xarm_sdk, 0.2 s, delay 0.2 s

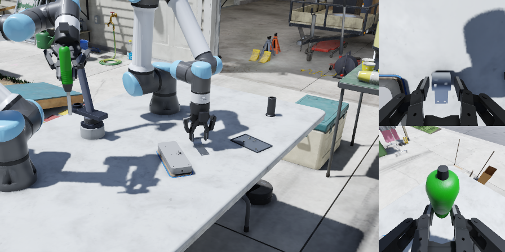R 284 -340 402, 56 -57 -60, -71 -70 1, 31. L 412 185 43, -1 0 -100, 62 79 0, 50. Camera 1243 -1134 758, -51 76 -40, 83 56 2
right.set_servo_cartesian([283.8, -340.3, 401.9, 179.4, -53.0, -44.8])
right.set_gripper_position(313)
left.set_servo_cartesian([412.0, 184.7, 43.4, -179.8, -0.4, 142.0])
left.set_gripper_position(498)

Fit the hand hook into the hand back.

right.set_servo_cartesian([283.7, -340.3, 402.5, 179.4, -53.0, -44.8])
right.set_gripper_position(216)
left.set_servo_cartesian([412.5, 183.9, 36.7, -179.9, -0.4, 142.0])
